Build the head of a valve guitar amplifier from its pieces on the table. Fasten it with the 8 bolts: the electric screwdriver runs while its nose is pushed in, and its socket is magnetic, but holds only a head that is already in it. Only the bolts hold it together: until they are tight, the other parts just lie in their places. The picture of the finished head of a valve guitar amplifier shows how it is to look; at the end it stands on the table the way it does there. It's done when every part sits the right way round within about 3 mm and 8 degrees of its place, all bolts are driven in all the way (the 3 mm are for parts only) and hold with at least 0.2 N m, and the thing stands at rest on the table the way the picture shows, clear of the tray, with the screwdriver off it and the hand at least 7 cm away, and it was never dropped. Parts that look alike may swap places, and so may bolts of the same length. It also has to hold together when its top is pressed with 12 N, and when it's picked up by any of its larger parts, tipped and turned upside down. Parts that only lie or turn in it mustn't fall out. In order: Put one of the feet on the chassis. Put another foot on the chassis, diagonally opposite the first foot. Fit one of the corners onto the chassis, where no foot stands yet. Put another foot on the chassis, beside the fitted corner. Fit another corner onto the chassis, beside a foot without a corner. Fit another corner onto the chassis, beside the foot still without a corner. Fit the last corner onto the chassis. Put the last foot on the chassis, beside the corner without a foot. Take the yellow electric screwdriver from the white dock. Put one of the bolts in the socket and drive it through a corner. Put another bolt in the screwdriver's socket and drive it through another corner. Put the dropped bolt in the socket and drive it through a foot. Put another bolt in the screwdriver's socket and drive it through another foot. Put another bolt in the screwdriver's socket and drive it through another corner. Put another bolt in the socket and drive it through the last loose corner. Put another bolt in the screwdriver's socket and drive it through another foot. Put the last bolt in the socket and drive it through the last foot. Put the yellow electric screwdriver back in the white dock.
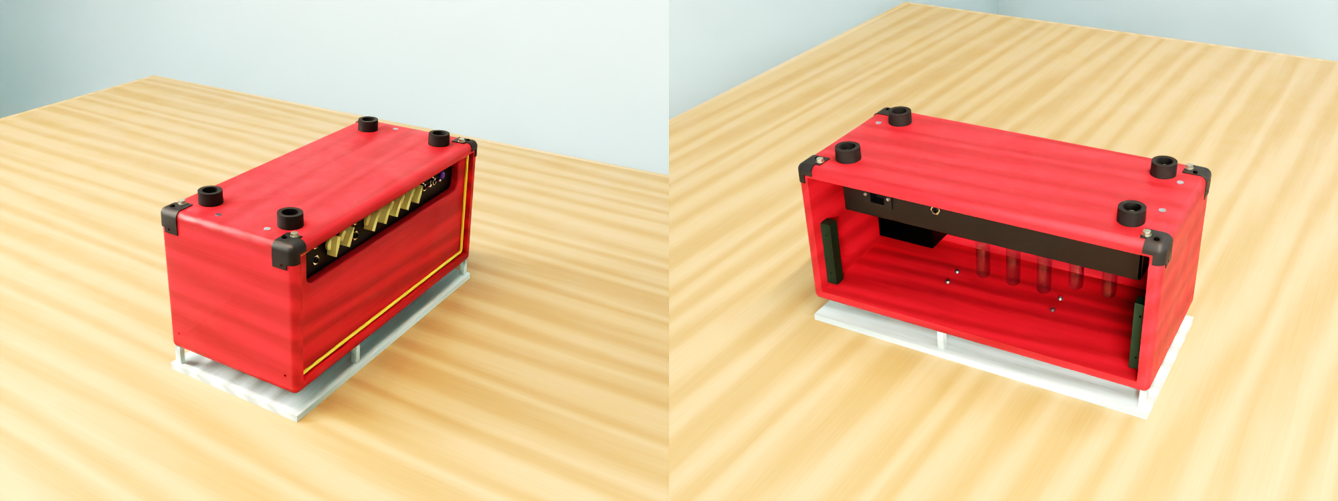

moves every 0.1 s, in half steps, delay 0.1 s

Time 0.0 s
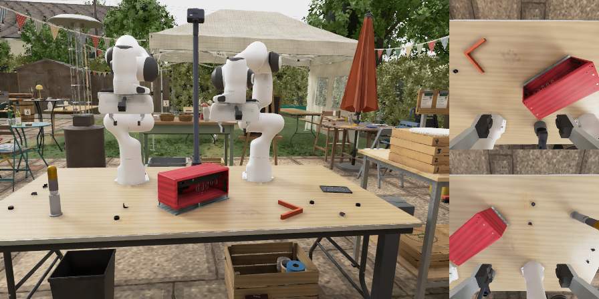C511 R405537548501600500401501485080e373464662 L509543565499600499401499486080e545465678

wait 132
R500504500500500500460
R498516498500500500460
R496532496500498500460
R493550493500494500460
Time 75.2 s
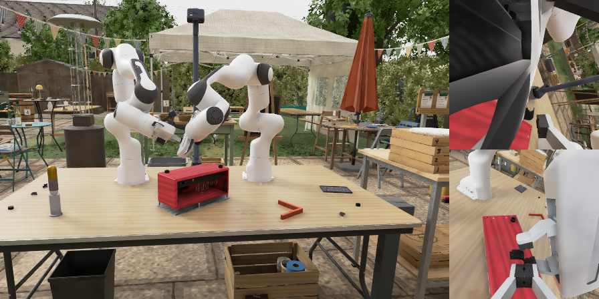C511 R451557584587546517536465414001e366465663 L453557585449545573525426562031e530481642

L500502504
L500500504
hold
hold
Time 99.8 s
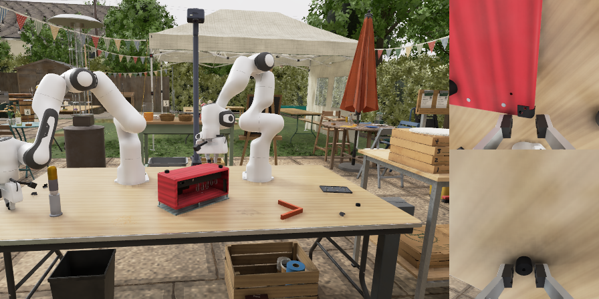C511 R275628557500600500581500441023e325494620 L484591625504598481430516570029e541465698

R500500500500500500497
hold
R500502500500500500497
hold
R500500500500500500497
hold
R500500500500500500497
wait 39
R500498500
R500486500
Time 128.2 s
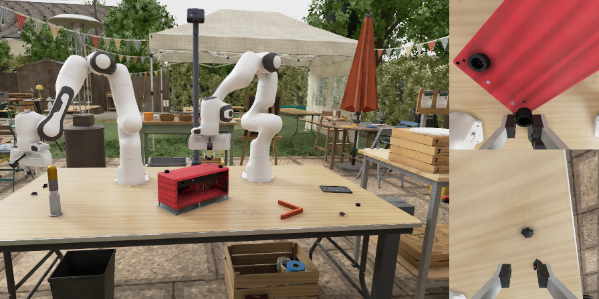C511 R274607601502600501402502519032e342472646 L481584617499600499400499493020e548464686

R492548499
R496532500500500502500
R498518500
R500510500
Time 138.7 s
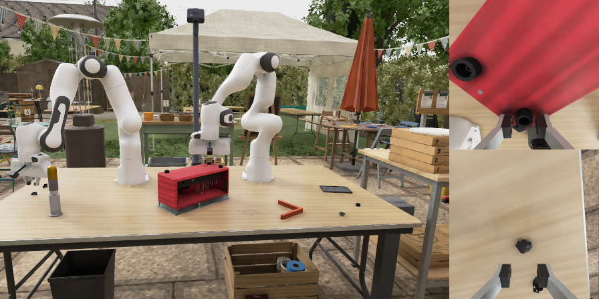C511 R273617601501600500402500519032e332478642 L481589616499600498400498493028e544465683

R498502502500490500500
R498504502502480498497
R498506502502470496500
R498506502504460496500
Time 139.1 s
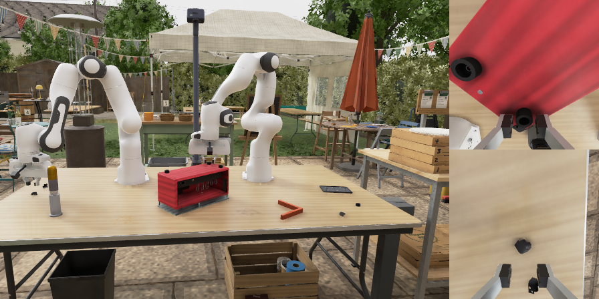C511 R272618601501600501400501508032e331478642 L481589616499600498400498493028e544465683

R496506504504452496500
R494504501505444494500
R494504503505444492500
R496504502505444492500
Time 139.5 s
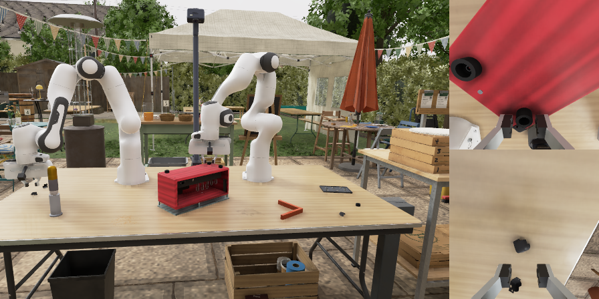C511 R271619602504600506405505471031e329479643 L481589616499600498400498493028e544465683

R496504500505444492500
R496504504505444492500
R496506504503444492500
R496506502503448490500
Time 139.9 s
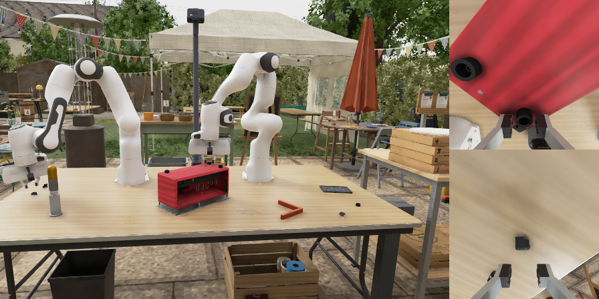C511 R270620603506599511426512433031e327481644 L481589616499600498400498493028e544465683

R496506502503454490500
R496504500501464494500
R498506502500474496500
R498508500500484496500
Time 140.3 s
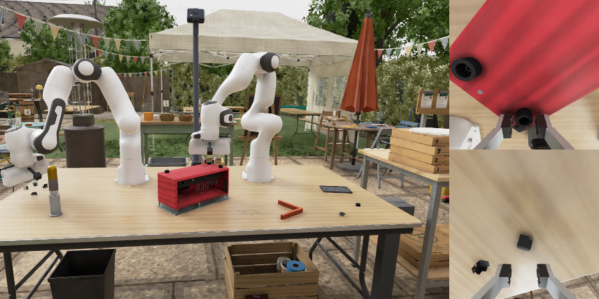C511 R269621603507599515452516414031e324482644 L481589616499600498400498493028e544465683

R498510500
R500510502500498500500
R502506502
hold
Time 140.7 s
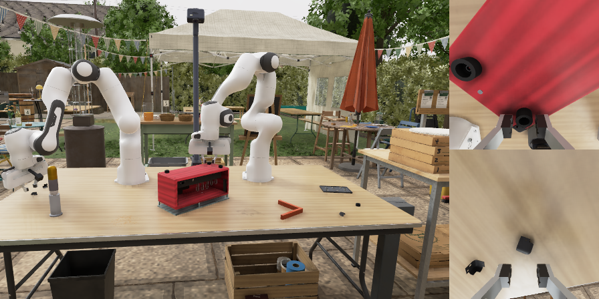C511 R269623603508598516457517411031e323483644 L481589616499600498400498493028e544465683

R500502500
hold
hold
hold
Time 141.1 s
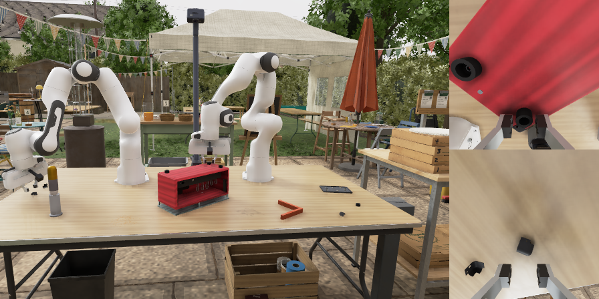C511 R269623603508599515457517411031e322484644 L481589616499600498400498493028e544465683

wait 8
R500504500
R500512500500502500500
R500518500
R500522502502502502500
R500518502
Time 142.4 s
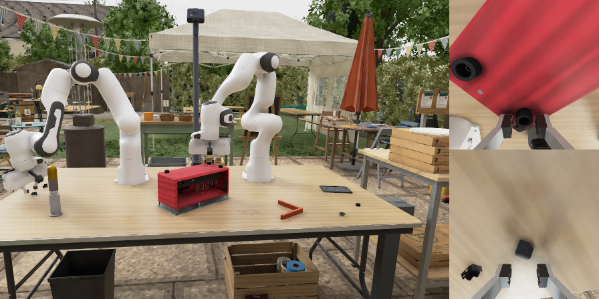C511 R269626603508598515456517412031e321485643 L481589616499600498400498493028e544465683

R502514502e490508503
R500506500
hold
hold
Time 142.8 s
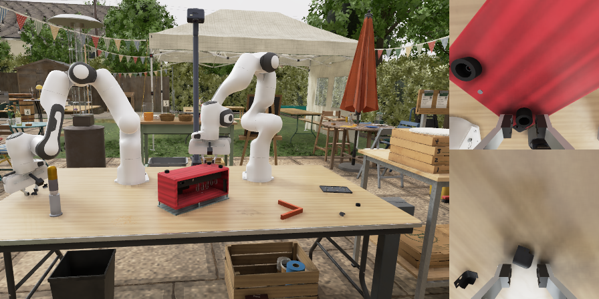C511 R269628604507598516456517412031e319487643 L481589616499600498400498493028e544465683

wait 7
R500502500500500500497
hold
hold
R500502500500500498497
hold
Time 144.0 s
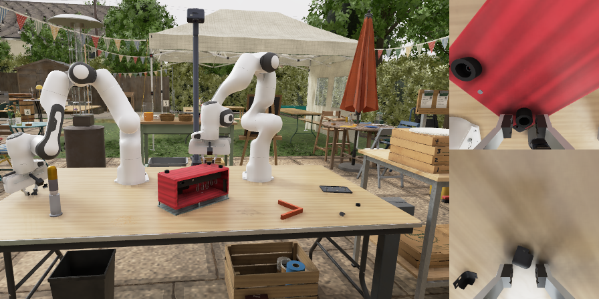C511 R269628604507599516456517412028e319487643 L481589616499600498400498493028e544465683

R500502500500500500497
hold
R500500500500500500497
hold
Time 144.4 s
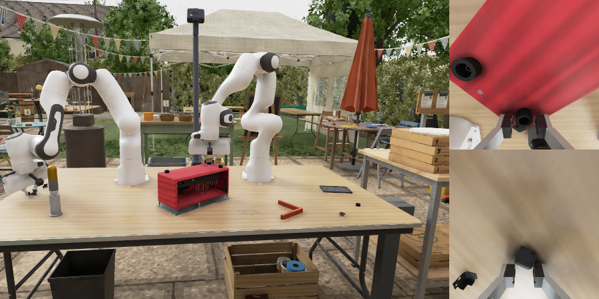C511 R269629604507599515456517412021e319487643 L481589616499600498400498493028e544465683

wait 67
R500490500 L500490500
R500476500 L502478500500500500504
R502454500 L513466495
R510436503 L527462489
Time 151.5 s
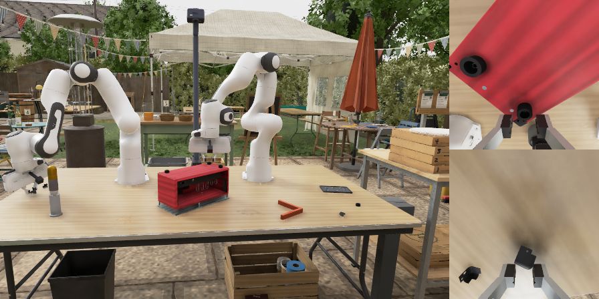C511 R269625604507599515456517412021e320485644 L482586616499600498400498493032e546464684

R512414501502504500500 L552474477
R514402501502508498500 L577494469
R514394497502510496500 L590508466
R514394497504512496500 L592514465
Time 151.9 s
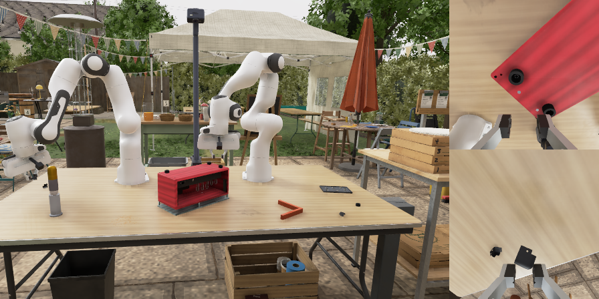C511 R272607604508598516453518414021e333476648 L495582611498600498400498493032e552464690

R517396494505516494500 L594516463500498498500
R516398496505520494500 L596516461
R518398496507524493500 L598516461500498498500
R521398492507526493500 L598518461
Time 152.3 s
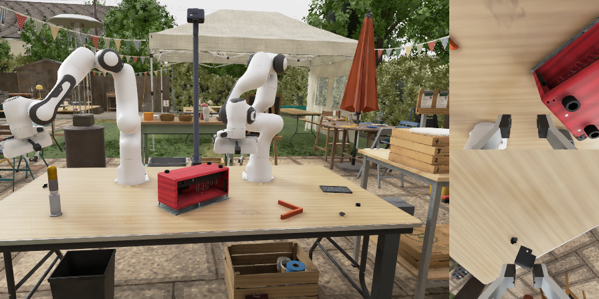C511 R276584603513598517443522421021e350468650 L515585603498600499400498493032e555464690

R528402485507526493500 L598518461500496500500
R535406473509528493500 L598518463
R550424459511528491500 L598518463
R563444448511528491500 L596520461498498498500
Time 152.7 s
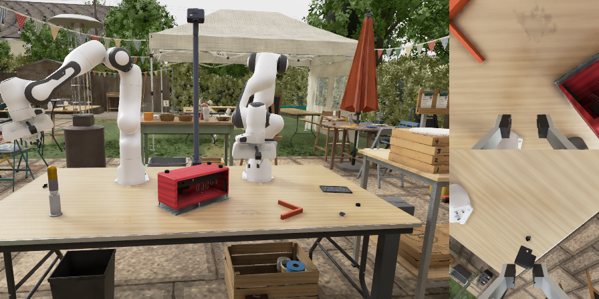C511 R283564599521596519429528435021e361466652 L536589595498600500400498491032e555465685

R572466441511526493500 L594522459
R577480435511526493500 L592522459498498498500
R579492431511528493500 L592522459498496498500
R581498429513528493500 L594522461
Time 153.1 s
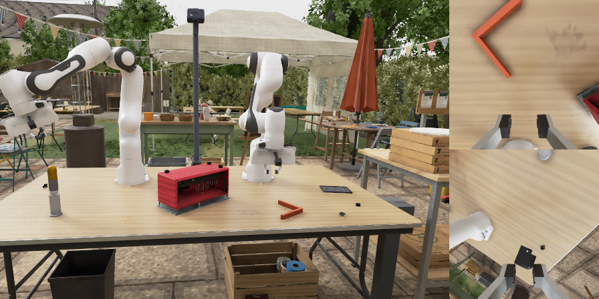C511 R298557586530593521419536454021e365465651 L556594587498600499400498490032e555465676

R581498429513526493500 L596520461
R583498430513526493500 L596520463500498498500
R585496432513526493500 L596520463
R588498436513526493500 L594522465
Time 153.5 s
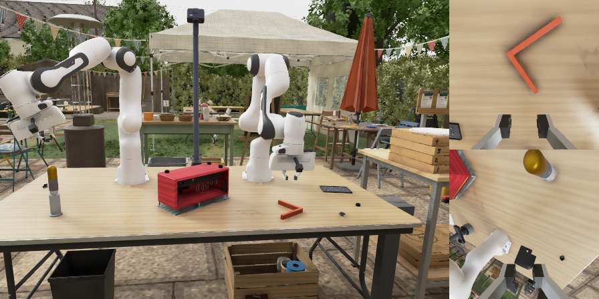C511 R316557571538590524413543475021e365466648 L577598579498600499401498489032e553468664

R594500443513526493500 L592520463498496498500e496526435
R595504449515524493500 L590518462
R598504463515524493500 L592518461
R601500477515524493500 L598522459
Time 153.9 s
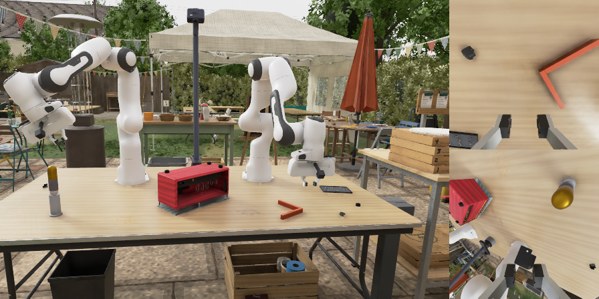C511 R336557560545585525412548496021e364467645 L596602571499600499401499488032e553473650

R603498494515524495500 L598524459
R606498508516524496500e551496515 L596524461498498500500
R607500518517524494500 L588528466
R602504526517524494500 L575534471500498498500
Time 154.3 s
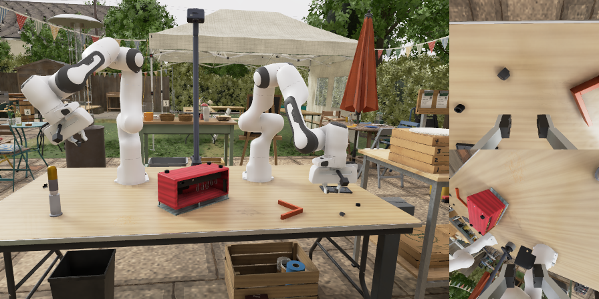C511 R358556560553581527415550518021e371466647 L617607563498600499401498487032e559482637

R602504530518524496500 L550536477
R604500530518524496500 L530536485
R606496528518522496500e561506532 L513530491
R606494530518522496500 L504522496
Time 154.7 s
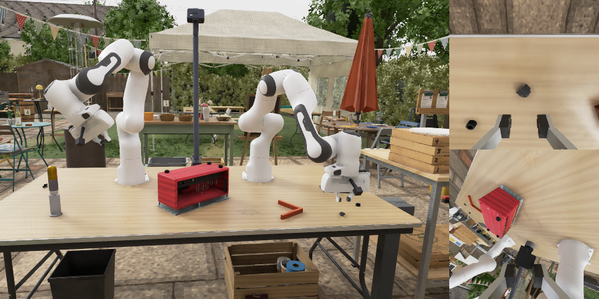C511 R380557566560575527422548539021e383466653 L627614559499600500401499487032e565491629

R606498530520520496500 L500512498
R604506530519520494500e545510534 L498508498
R600518528516518496500
R596530523516514498500
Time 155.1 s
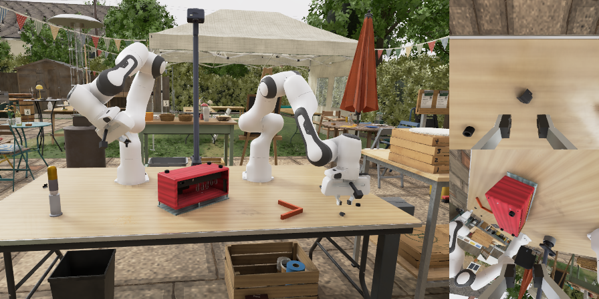C511 R403557572566570528430543557021e395468660 L627617558499600499401499486032e565493627

R589546519515512495500e508502503
R581560512510510497500
R566570506508508499500
R548576505506506499500
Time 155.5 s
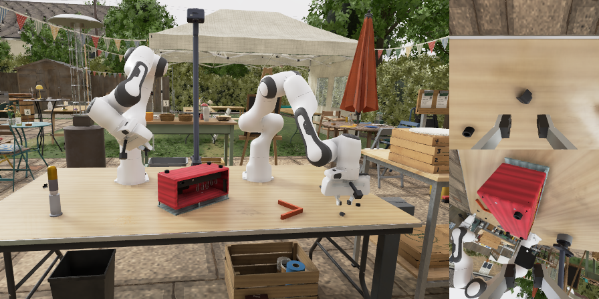C511 R421568575569566529436538567021e397468661 L627617558500600499401499486032e565493627

R530570501502504498500
R520554498
R514536497498502500500
R510522499
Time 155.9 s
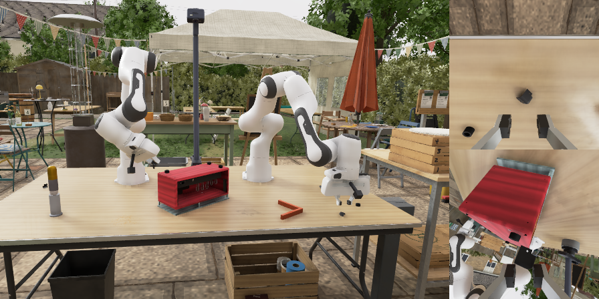C511 R428581575571564530438537569021e385467649 L627617558500600499401500486032e565493627

R508512501
R506506501
hold
R500502500
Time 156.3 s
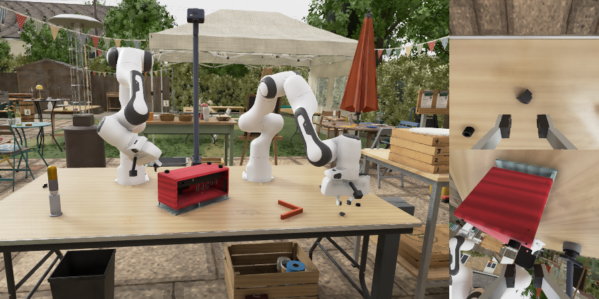C511 R429584576571564529438537569021e382467646 L627617558500600499401499486032e565493627

hold
hold
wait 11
R500502500
R504506500
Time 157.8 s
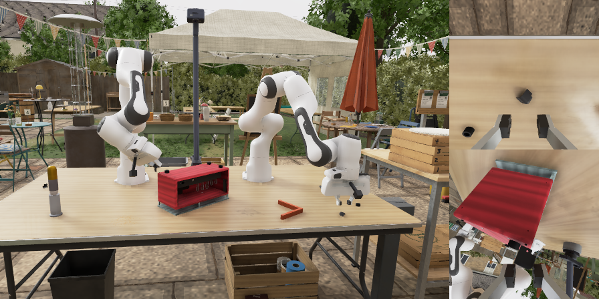C511 R429584576571565529438537569021e381467646 L627617558500600499401499486032e565493627

R506512501500498500500
R508518501498496502500
R508520501
R508516501
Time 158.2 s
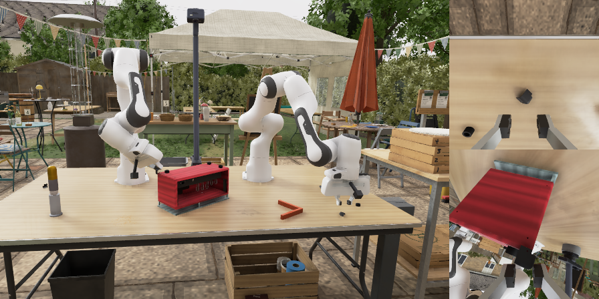C511 R430587576570565530437537568021e377467642 L627617558500600499401499486032e565493627

R506512501500500500500
R506508501
R506506501e481504488
R504504498
